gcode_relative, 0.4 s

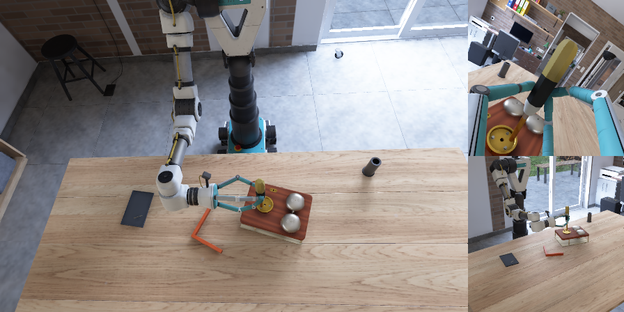R 627 73 978, 0 100 0, 100 0 3, 19, tips 0 -26 199, 6 9 195, -6 9 195. Base. Camera 951 65 1808, -49 -9 -86, -2 100 -9

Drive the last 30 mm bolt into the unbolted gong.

G91 G1 X0.0 Y0.0 Z0.0 A0.0 B0.0 C0.0 S18.3
M100 (index) -9.7 6.7 -3.9
M100 (middle) 5.0 4.7 -2.0
